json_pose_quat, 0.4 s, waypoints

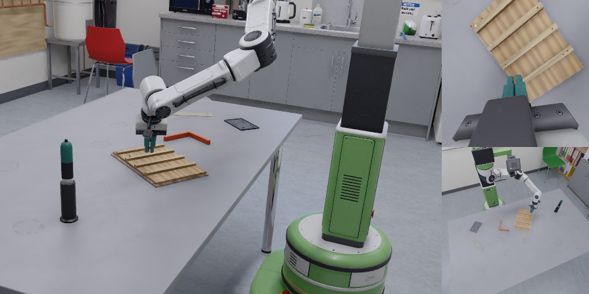R 542 399 101, 21 -31 -93, -86 -50 -3, 6. Base. Camera -172 1807 682, 30 -89 -34, -94 -34 7
{"arm": {"position": [0.542, 0.399, 0.101], "rotation": [0.082, 0.849, -0.492, 0.173], "gripper": 0.006}, "base": [0.000, 0.000, 0.000]}

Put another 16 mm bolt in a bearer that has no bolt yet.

{"arm": {"position": [0.525, 0.426, 0.063], "rotation": [0.088, 0.842, -0.493, 0.199], "gripper": 0.005}}
